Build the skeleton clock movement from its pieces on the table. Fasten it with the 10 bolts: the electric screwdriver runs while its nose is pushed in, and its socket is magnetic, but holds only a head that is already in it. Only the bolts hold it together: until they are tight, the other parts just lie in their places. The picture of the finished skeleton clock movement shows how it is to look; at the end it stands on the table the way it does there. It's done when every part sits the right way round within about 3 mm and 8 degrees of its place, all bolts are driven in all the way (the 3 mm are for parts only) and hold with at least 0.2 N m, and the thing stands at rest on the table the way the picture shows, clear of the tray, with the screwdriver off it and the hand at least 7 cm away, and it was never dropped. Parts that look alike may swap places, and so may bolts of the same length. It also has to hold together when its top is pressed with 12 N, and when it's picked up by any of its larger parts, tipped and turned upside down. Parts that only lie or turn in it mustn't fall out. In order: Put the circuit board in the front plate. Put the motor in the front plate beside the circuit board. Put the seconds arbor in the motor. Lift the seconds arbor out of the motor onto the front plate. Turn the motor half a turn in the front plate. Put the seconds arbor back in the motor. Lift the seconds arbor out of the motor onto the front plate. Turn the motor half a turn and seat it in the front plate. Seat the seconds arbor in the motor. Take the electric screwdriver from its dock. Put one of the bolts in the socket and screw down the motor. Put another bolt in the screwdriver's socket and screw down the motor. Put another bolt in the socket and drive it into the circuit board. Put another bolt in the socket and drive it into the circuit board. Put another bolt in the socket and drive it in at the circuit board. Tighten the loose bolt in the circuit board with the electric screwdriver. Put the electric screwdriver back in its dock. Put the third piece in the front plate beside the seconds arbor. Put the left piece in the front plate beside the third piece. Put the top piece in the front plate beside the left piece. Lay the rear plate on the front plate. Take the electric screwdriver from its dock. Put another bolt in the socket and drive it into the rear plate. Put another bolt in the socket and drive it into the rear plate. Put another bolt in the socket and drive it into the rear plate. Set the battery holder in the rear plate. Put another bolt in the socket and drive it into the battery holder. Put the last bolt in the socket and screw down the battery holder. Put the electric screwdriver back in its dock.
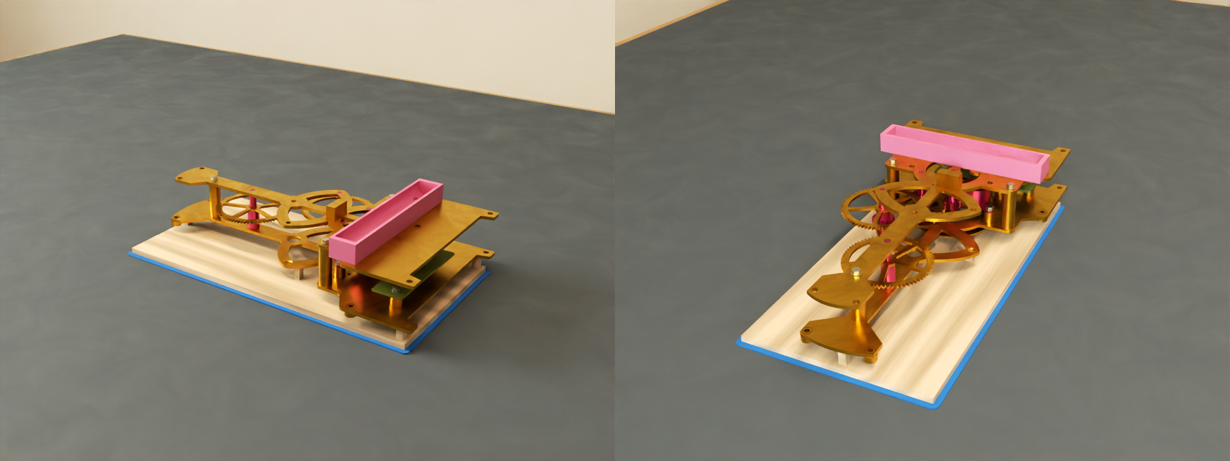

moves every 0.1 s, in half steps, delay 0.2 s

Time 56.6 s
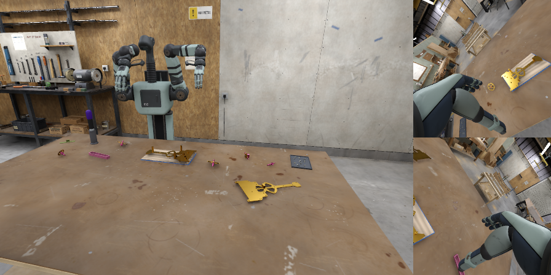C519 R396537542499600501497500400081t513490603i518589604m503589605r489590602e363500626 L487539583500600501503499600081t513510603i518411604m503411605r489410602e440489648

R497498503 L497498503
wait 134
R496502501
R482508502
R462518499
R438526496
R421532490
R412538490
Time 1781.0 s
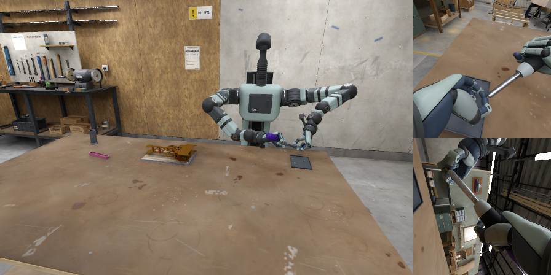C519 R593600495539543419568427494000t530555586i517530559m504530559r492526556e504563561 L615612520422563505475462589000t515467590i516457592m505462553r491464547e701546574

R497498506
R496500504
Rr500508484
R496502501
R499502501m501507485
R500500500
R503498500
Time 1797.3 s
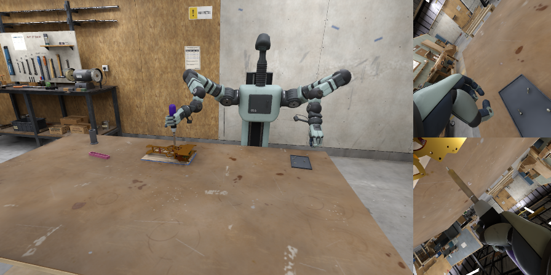C519 R445576519401516495508519402000t530555586i516530559m504530559r492526555e475527603 L631605507501600501512499599005t515474590i515448591m505464562r491466555e684526566

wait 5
Rt499505497
hold
hold
hold
hold
R501502501499500499500
R499514499496500499500i502508488
R496522499494502500500
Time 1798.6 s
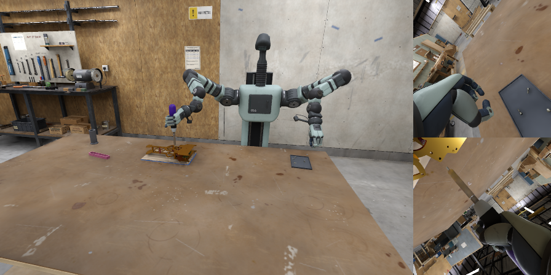C519 R445577519401516495508518402000t530555586i517530559m504530559r492526555e475527603 L631605507501600501512499599005t515474590i515448591m505464562r491466555e684526566

R499522499t498505496
R503516500m501506484
R503506503
hold
hold
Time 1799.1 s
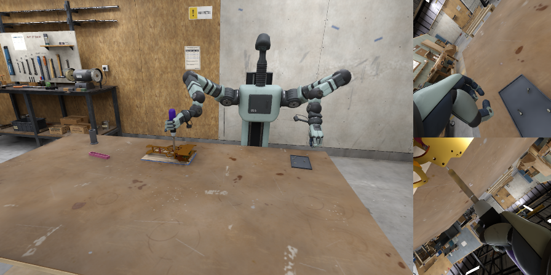C519 R445581518401516495507516402000t530555585i517530559m505530559r492526555e475529601 L631605507501600501512499599005t515474590i515448591m505464562r491466555e684526566

Rt498504498
hold
Ri501508488
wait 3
Rm500506485
hold
hold
Rt499504498
hold
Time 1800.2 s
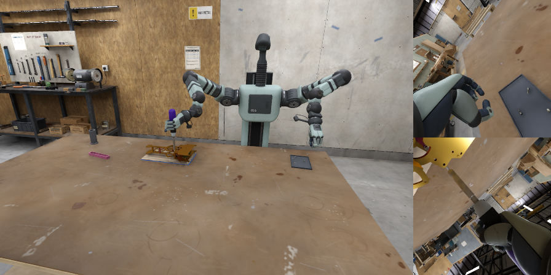C519 R445581519401516495507516402000t530555586i516530559m504530559r492526555e475529601 L631605507501600501512499599005t515474590i515448591m505464562r491466555e684526566

Rr499510488
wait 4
R503498503
R504500504
R504500504
R503500503m501506485
hold
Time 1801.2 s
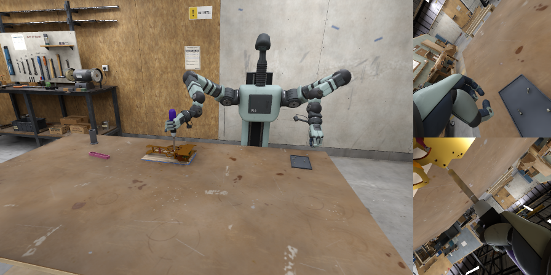C519 R445582519401516495507516402000t530555586i516530559m504530559r492526555e475529600 L631605507501600501512499599005t515474590i515448591m505464562r491466555e684526566

R500498503
R500498503
R503500503
R503500503i502508488
hold
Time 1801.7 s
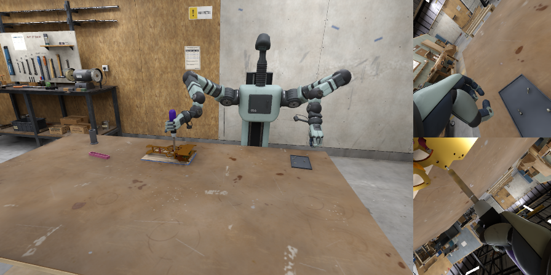C519 R445582519401516495507516402000t530555586i516530559m505530559r492526555e475530600 L631605507501600501512499599005t515474590i515448591m505464562r491466555e684526566

R500500503
hold
hold
R503498503
R503500503
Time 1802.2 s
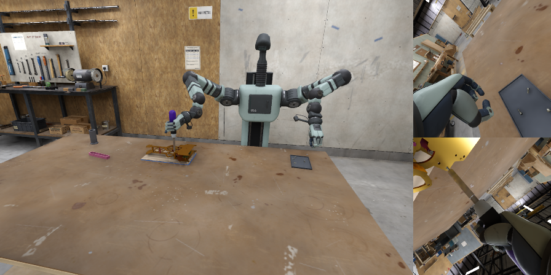C519 R445583519401516495507516402000t530555586i517530559m505530559r492526555e475530600 L631605507501600501512499599005t515474590i515448591m505464562r491466555e684526566

Rm500506485
R501500501r500509488
hold
R501498504
R503498503
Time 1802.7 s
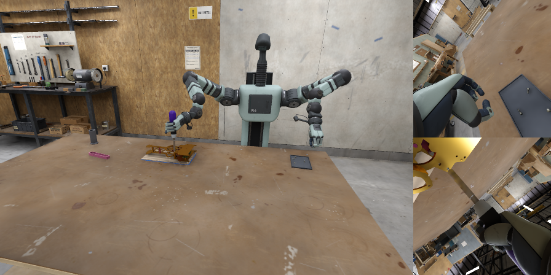C519 R445584519401516495507516402000t530555586i517530559m505530559r493526555e475530600 L631605507501600501512499599005t515474590i515448591m505464562r491466555e684526566

hold
R501498501
hold
R501498501t498504497i501508488r499509488
R501498501
hold
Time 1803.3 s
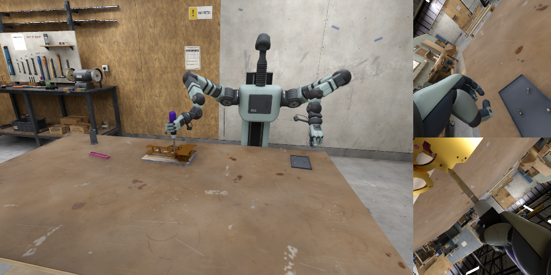C519 R445584519401516495507516402000t530555585i516530559m504530559r493526555e475530600 L631605507501600501512499599005t515474590i515448591m505464562r491466555e684526566

R503498503t498504498
hold
hold
hold
hold
Rr499509487
hold
hold
hold
hold
Ri502508488
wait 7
Rm501506485
hold
hold
hold
Rr499509488
hold
hold
hold
R501496501
R500494503
R500492503t499505497
hold
R501494501
R501496501
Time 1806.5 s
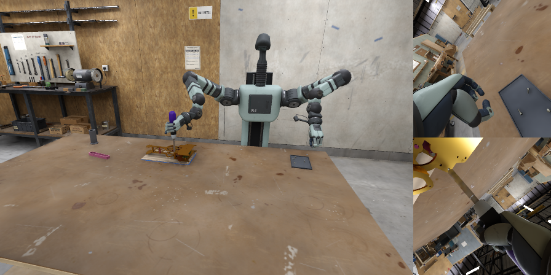C519 R445584519401516495507516402000t530555585i517530559m505530559r492526555e475530600 L631605507501600501512499599005t515474590i515448591m505464562r491466555e684526566

hold
R500498503
R500498503
hold
hold
hold
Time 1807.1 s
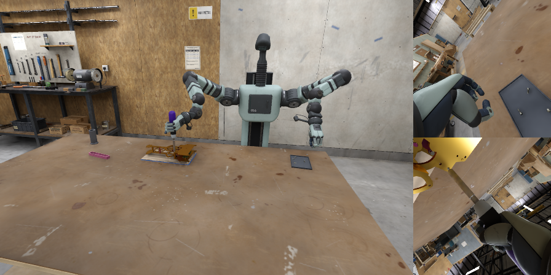C519 R444584519401516495507516402000t530555585i516530559m505530559r492526555e475530600 L631605507501600501512499599005t515474590i515448591m505464562r491466555e684526566

Ri501508488
hold
hold
R501498501
R503500503m500506485
hold
R503498503t498504498r500510488
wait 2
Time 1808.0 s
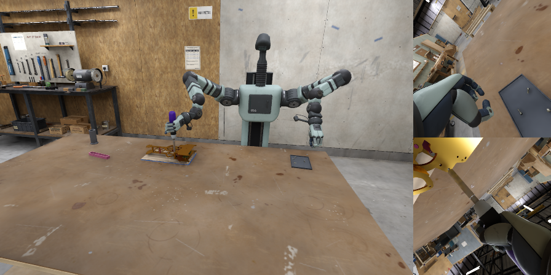C519 R445584519401516495507516402000t530555586i517530559m504530559r493526555e475530600 L631605507501600501512499599005t515474590i515448591m505464562r491466555e684526566

hold
hold
Rr499509488
hold
Ri502508488
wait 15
R501494501r499509487
hold
Rm501507486
R503498503t499504497
hold
hold
R501498501i501508488
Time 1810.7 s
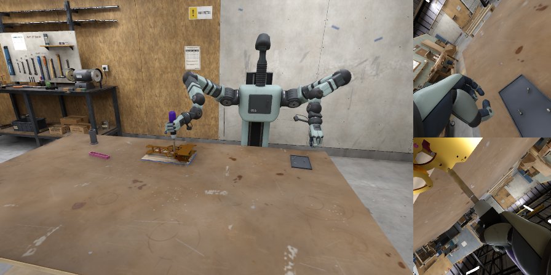C519 R445584519401516495507516402000t530555585i517530559m505530559r492526555e475530600 L631605507501600501512499599005t515474590i515448591m505464562r491466555e684526566

hold
hold
hold
Rt498504498
Rm500506485
hold
hold
hold
hold
hold
hold
hold
hold
hold
Ri502508488r499509488
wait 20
R500502503
R500504503
R501508504i501508488m501506485
R500510503
hold
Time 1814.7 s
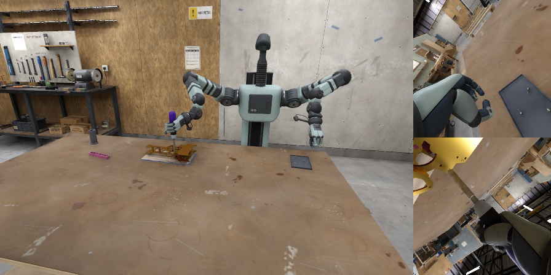C519 R445585519401516495507516401000t530555585i516530559m504530559r492526555e475530600 L631605507500600501512499599005t515474590i515448591m505464562r491466555e684526566

R500508503
R500508503
hold
R500508503i502508488
R500510503
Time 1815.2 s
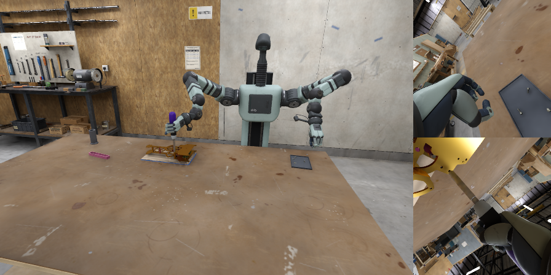C519 R445585519401516495507516401000t530555585i516530559m505530559r492526555e475530599 L631605507500600501512499599005t515474590i515448591m505464562r491466555e684526566

Rr500509488
hold
hold
R500510503
hold
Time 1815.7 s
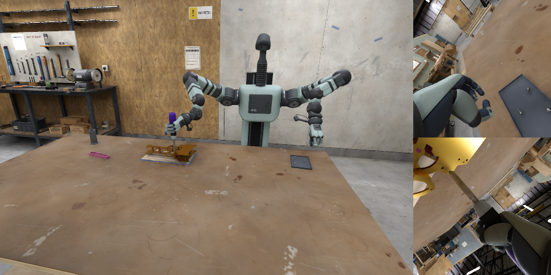C519 R445586519401516495508516402000t530555585i516530559m505530559r493526555e475531599 L631605507500600501512499599005t515474590i515448591m505464562r491466555e684526566

hold
hold
R501510501
hold
R500510503
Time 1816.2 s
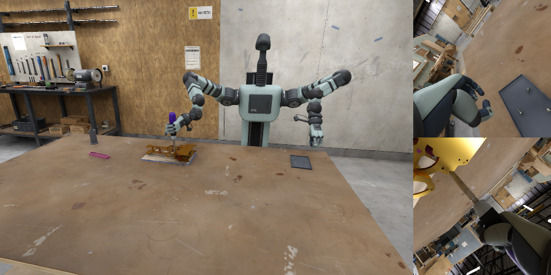C519 R445586519401516495508516402000t530555585i516530559m505530559r493526555e475531599 L631605507500600501512499599005t515474590i515448591m505464562r491466555e684526566

hold
hold
hold
R500510503
Rm500506484
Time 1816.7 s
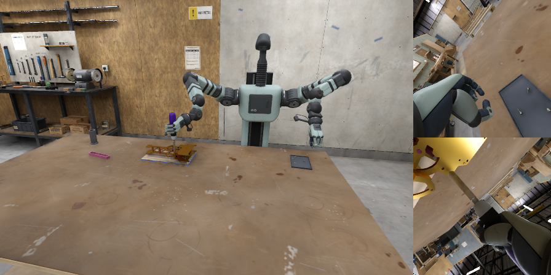C519 R445586519401516495508516402000t530555585i516530559m505530559r493526555e475531599 L631605507500600501512499599005t515474590i515448591m505464562r491466555e684526566

hold
R500510503
hold
R500510503
hold
